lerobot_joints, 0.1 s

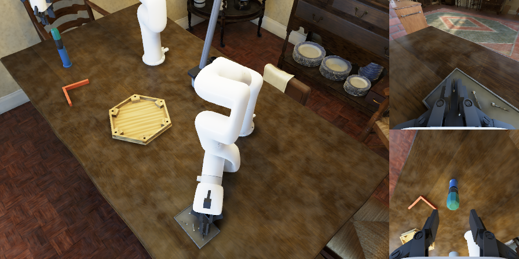R joints -7 -1 -27 108 0 72 18, 451 -603 285, 1 0 -100, -80 -60 0, 56. L joints -13 49 -8 142 16 -71 10, 512 584 28, 69 56 -45, 63 -78 0, 11. Camera 828 887 1084, -42 -48 -77, -75 66 0
{"right_j1.pos": -7.4, "right_j2.pos": -0.8, "right_j3.pos": -27.4, "right_j4.pos": 108.3, "right_j5.pos": -0.4, "right_j6.pos": 72.1, "right_j7.pos": 18.3, "right_grip.pos": 63, "left_j1.pos": -13.1, "left_j2.pos": 48.9, "left_j3.pos": -8.1, "left_j4.pos": 142.0, "left_j5.pos": 16.4, "left_j6.pos": -71.3, "left_j7.pos": 9.9, "left_grip.pos": 12}

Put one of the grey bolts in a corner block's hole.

{"right_j1.pos": -7.4, "right_j2.pos": -0.8, "right_j3.pos": -27.4, "right_j4.pos": 108.3, "right_j5.pos": -0.4, "right_j6.pos": 72.1, "right_j7.pos": 18.3, "right_grip.pos": 63, "left_j1.pos": -13.1, "left_j2.pos": 48.9, "left_j3.pos": -8.1, "left_j4.pos": 142.0, "left_j5.pos": 16.4, "left_j6.pos": -71.2, "left_j7.pos": 9.9, "left_grip.pos": 6}
